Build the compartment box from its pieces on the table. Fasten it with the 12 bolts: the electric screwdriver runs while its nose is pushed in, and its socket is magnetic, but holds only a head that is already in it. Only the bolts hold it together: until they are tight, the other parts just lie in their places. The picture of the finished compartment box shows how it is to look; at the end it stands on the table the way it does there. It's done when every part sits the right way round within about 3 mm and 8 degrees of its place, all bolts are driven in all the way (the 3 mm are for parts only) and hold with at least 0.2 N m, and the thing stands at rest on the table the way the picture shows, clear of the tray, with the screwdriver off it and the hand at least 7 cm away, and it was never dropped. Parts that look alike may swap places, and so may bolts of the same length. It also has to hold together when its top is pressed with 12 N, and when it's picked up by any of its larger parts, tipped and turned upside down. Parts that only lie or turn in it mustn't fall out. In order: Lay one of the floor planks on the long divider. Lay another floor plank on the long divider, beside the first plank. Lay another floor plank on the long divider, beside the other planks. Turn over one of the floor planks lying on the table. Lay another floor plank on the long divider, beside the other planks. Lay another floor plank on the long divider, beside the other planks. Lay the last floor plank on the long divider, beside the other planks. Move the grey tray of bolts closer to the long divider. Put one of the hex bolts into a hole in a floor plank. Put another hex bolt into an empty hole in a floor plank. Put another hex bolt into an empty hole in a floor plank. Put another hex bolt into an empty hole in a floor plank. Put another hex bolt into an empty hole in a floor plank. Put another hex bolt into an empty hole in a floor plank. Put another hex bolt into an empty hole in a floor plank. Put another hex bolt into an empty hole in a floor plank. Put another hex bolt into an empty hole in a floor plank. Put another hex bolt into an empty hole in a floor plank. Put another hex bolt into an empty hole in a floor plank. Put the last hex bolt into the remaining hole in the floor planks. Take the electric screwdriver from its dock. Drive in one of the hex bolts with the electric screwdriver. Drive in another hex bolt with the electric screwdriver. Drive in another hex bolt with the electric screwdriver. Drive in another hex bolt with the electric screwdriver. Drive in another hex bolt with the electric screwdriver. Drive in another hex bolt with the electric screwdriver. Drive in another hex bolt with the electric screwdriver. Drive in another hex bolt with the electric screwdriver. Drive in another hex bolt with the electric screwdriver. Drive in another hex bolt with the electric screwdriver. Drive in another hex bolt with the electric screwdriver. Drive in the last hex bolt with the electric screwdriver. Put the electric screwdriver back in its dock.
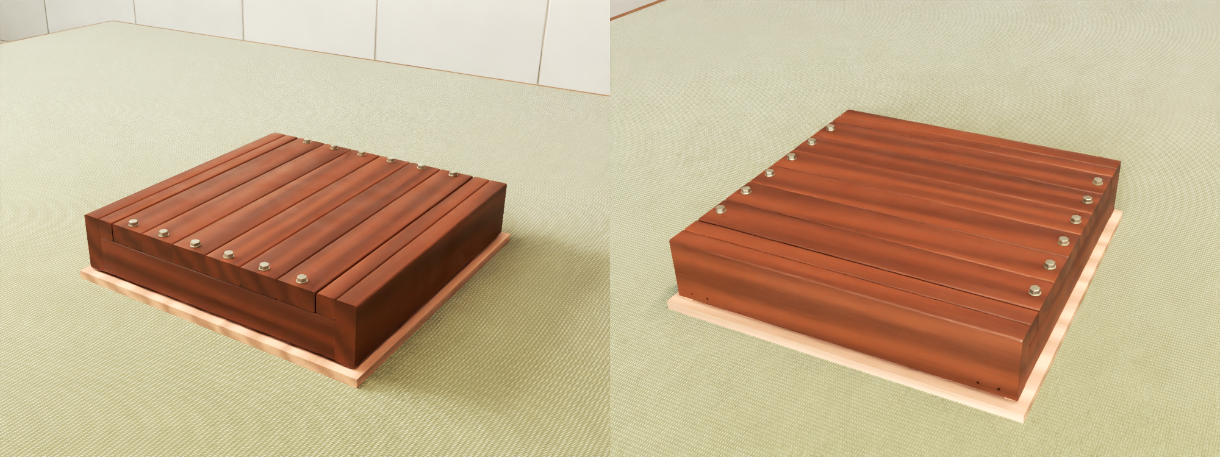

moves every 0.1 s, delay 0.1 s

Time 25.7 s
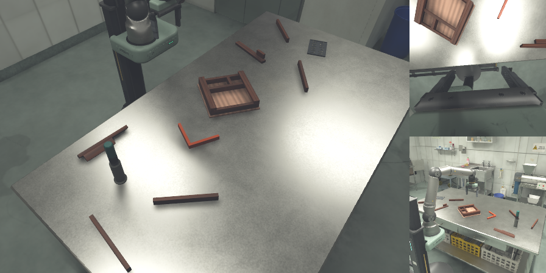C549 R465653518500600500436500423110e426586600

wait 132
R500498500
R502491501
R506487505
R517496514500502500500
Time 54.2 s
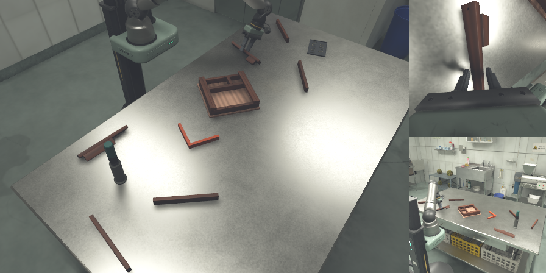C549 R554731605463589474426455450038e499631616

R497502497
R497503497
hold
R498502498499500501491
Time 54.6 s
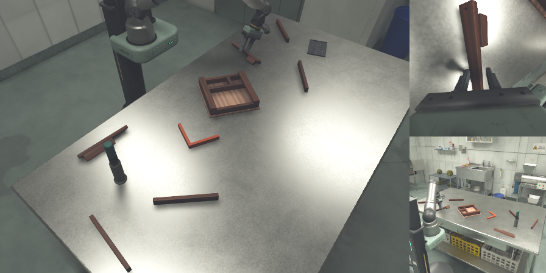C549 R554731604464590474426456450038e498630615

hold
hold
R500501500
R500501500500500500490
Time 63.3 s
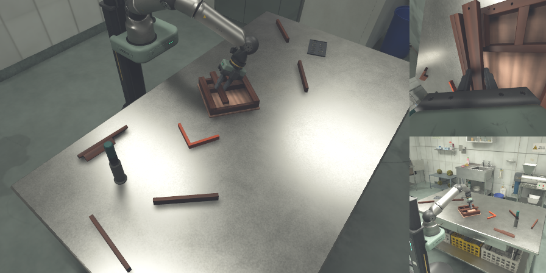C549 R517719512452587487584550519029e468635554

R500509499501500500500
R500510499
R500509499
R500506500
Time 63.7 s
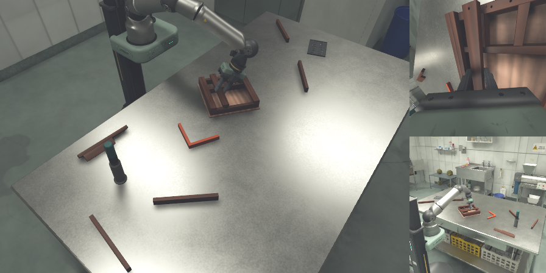C549 R517723512452587489584550520029e469637553

R500504500
R501503500
R501502500
R502502500
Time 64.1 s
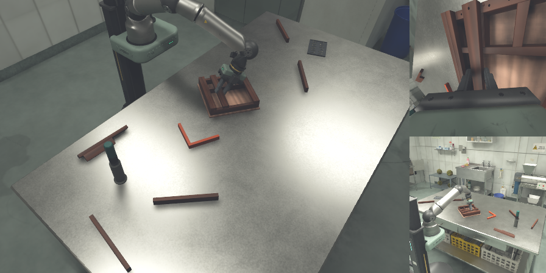C549 R518724512451587488584550520029e470638553

hold
R503502500
hold
hold
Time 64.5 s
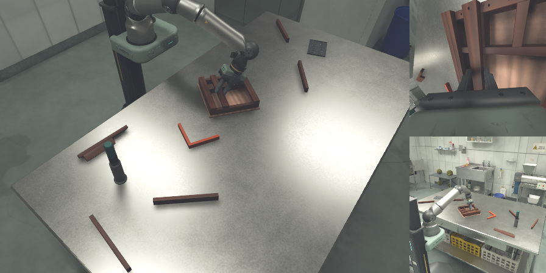C549 R518724512451586488584551520029e470639553

hold
R501501500
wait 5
R501502500499500499515
R501502500499500499505
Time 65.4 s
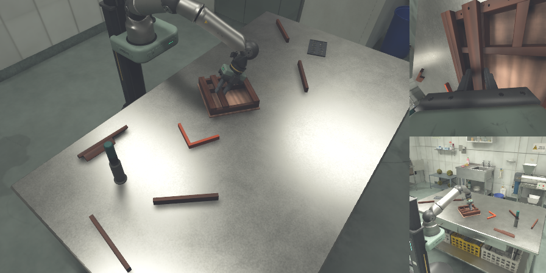C549 R518724512451587488584550520041e470638553

R501500500500500500500
R502492501501500499500
R504484501501500496504
R503479500502500489500
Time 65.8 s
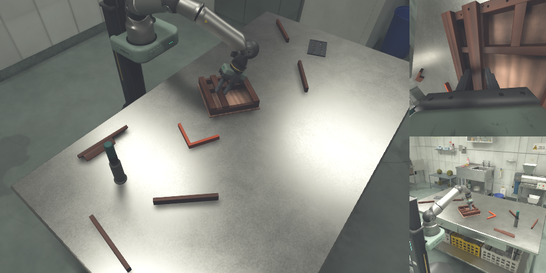C549 R519722512453587488585549520035e470638553

R500479500505500481506e461471492
R497479500506500476500
R497479499506500475500
R499482500506500479500
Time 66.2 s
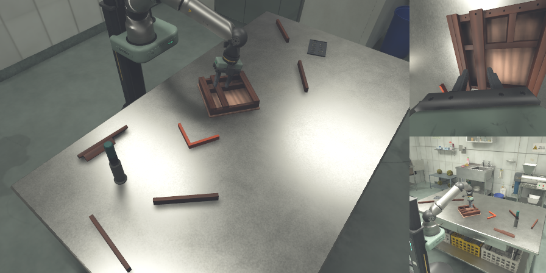C549 R518712512485599495596516523044e450623550

R499486500505500484500
R499492500503500490500
hold
R501500500
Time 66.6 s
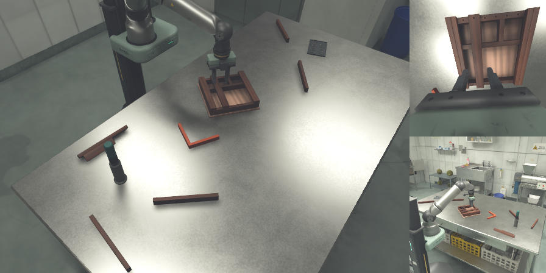C549 R518708512500600500597500523044e441619550

hold
hold
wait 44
R499497500
R497489499500502500500
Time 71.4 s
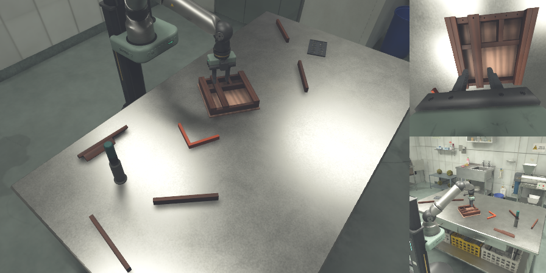C549 R518708512500600500597500523044e441620550

R493484497500508499500
R482489492499520498500
R471497488498531497500
R466502485498537496500
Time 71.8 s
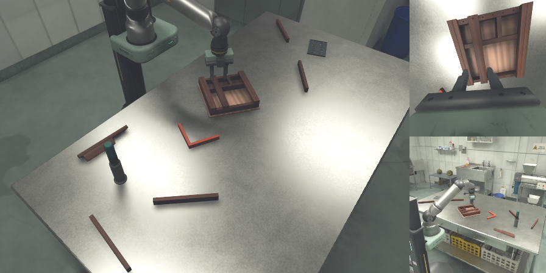C549 R514703510502600499600498508044e438616552

R464505484499540496500
R463505483499541495500
R464505483499540495500
R464505484500540494500
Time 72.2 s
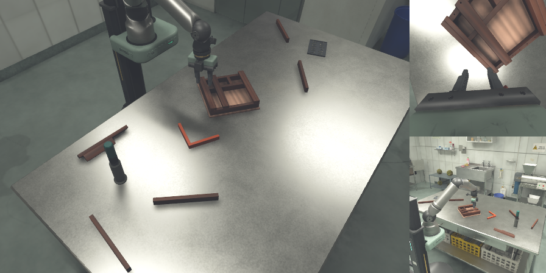C549 R499705503507600494587491451044e430608557

R463505484501541493500
R462504484501541493500
R463505484502540493506e485495506
R463505484502539492500
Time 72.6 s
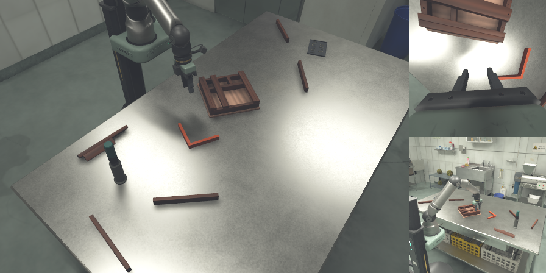C549 R481707495512599488533485407044e422603562

R462505483502540491500
R463504483503540491500
R463505484504539490500
R463505484504539490500
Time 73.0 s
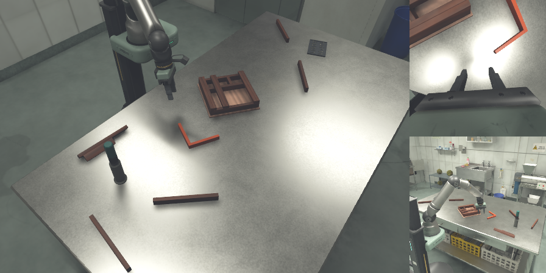C549 R466709489517597484479488403050e418602564

R463504484504539490500
R464505484505539489500
R463505483506539488500
R463505483506538488500
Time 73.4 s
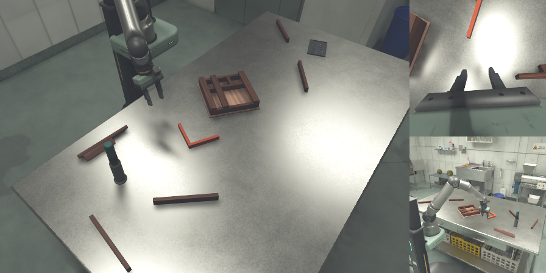C549 R447711481522595479421504439050e412603563

R462504483506538488500
R463504483507538487500
R463505483507537486500
R463505484507537486500
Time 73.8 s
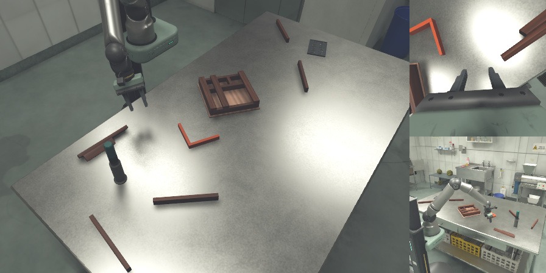C549 R433713474526593475404523487050e407605561

R464505485508537486500
R466505485508535486500
R469504486507530488500
R476503490506522490500
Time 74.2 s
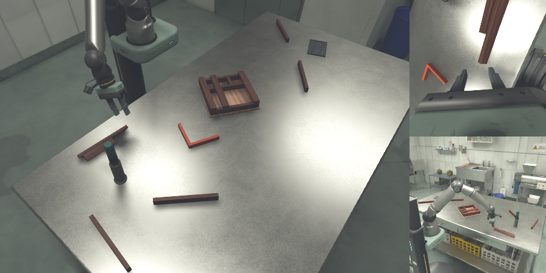C549 R417715467530590470419541542050e401609558

R485502493504515493500
R492501497502508497500
R499500499
hold
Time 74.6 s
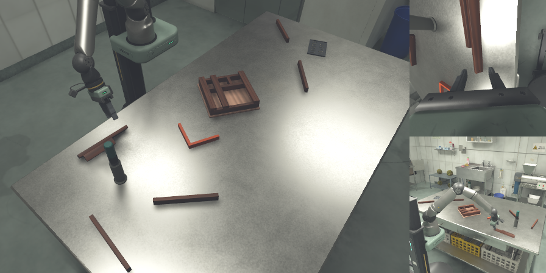C549 R409716464532589468437545564050e399611556

hold
hold
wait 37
R500503498500500500495
R500511493
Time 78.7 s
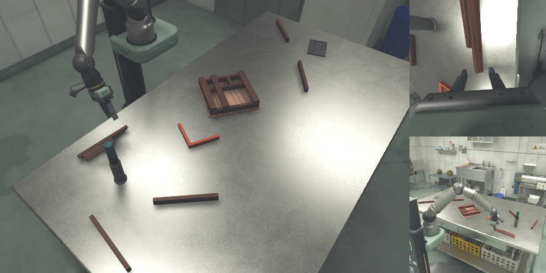C549 R409716464532589468437545563050e399611556

R501518488500500500493
R501522485
R501522485
R501517490
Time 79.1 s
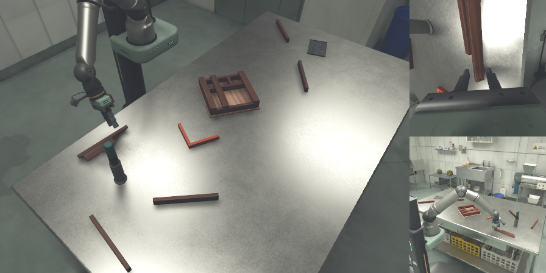C549 R409724458532589468437545563039e398617550

R502511494
R503508496
R503508497
R503506497
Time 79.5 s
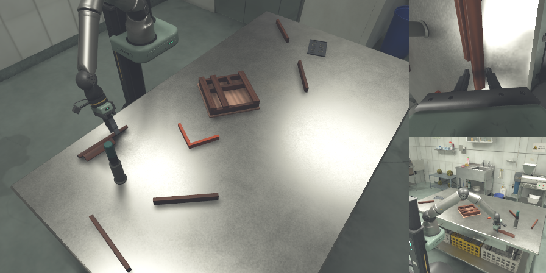C549 R410730456532589468437545563039e398622546

R503504497
R503503497
R504503497
hold
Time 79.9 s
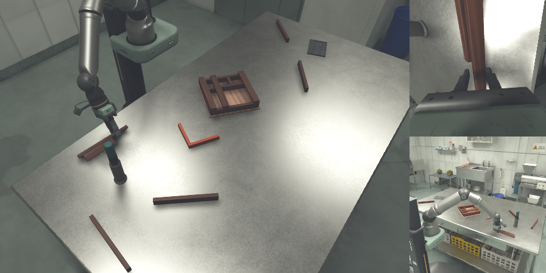C549 R411731455531589468437545563039e399623545

R502503498499500499490
hold
hold
R500502500500500500500
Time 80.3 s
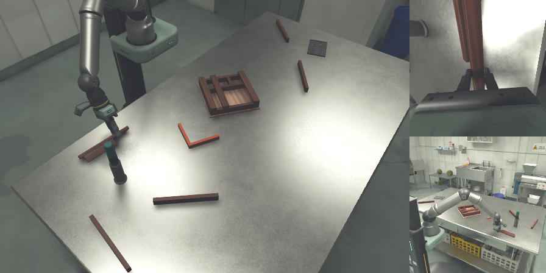C549 R412731454532589468437545563030e399624545

R500502500500500500490
R500502500500500500490
R500502500500500500490
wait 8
R500500500
R500492500
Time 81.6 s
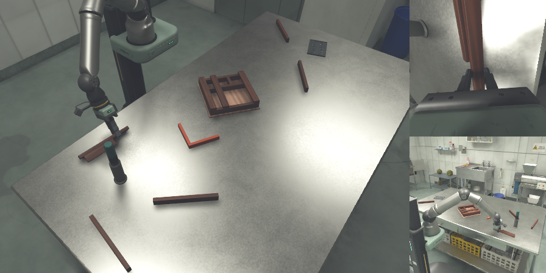C549 R412731454532589468437545563029e399623545

R500482500
R499476500
R499478500
R500487500
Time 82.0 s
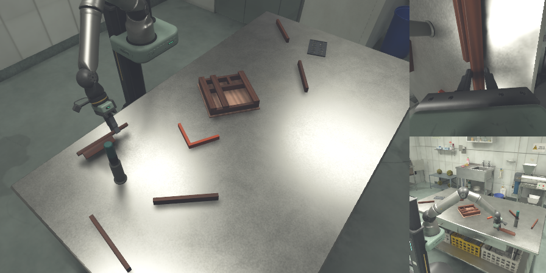C549 R412725454532589468437545563029e400620547

R501496500
hold
R500499500
hold
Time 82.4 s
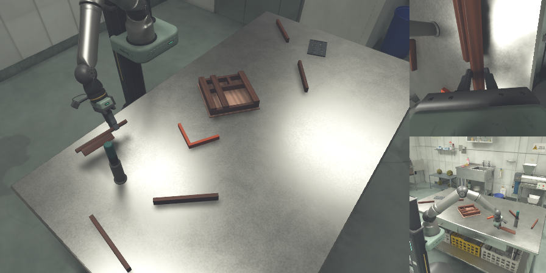C549 R412721454532589468437545564029e401619548

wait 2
R501499501
R506495504500498501500
R513491510501496503500
R525492519504494505500
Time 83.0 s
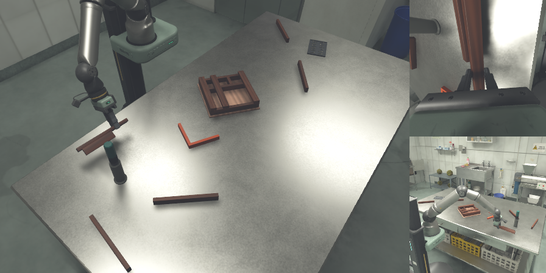C549 R415719456531590469435544562029e403616550

R535495526505491507500e524486510
R540497529505490508500
R541497530506490509500
R542497529506489509500
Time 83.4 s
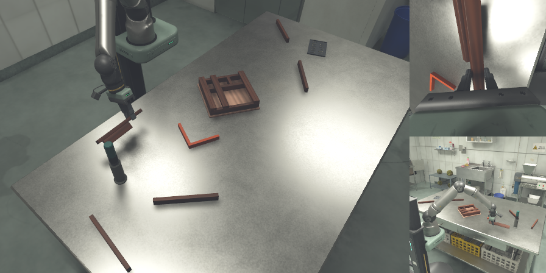C549 R429718467525595479424533556029e411612553

R541497529505489509500
R540497529504489509500
R541497529504489509500
R540496529503490510500
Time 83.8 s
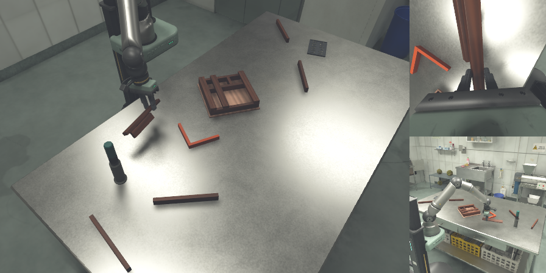C549 R448716480514598489412518543029e425607558

R540496529503490510500
R540496529503489509500
R539497529503489509500
R540496528502489510500
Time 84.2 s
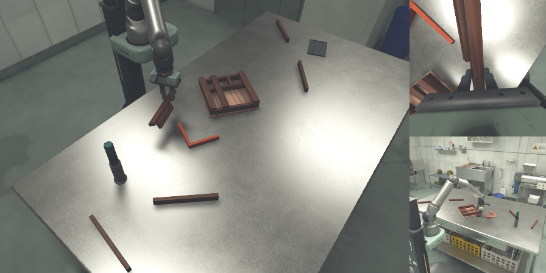C549 R467715494499600496404501527029e441604566

R541496528501490510500
R541496528501490510500
R540496528501489510500
R540496528500489510500e524504511
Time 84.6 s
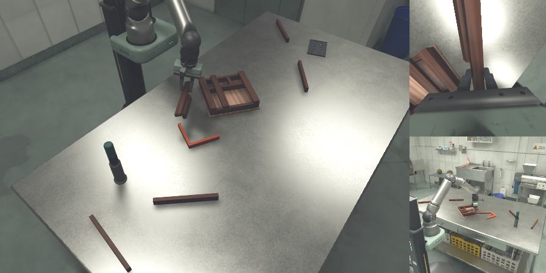C549 R483713505486599496402487513029e451605571

R539496528499489510500
R540495527499490509500
R541495527499490510500
R541495526499489510500
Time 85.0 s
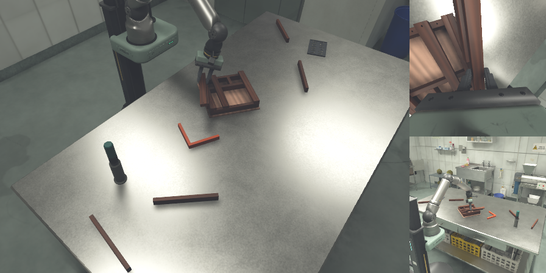C549 R503711519471595491405470496029e465608578

R540496525498489509500
R536500523498491508500
R530505520498492507500
R519511512498495505500
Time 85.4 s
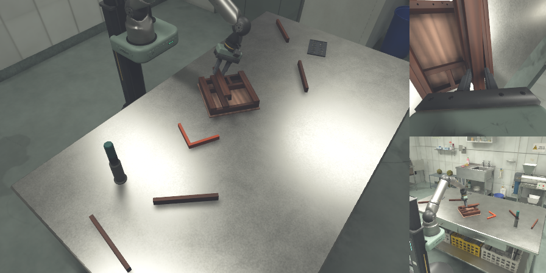C549 R518710528461591485410459484029e474613582

R508515505499498502500
R502511501
hold
hold
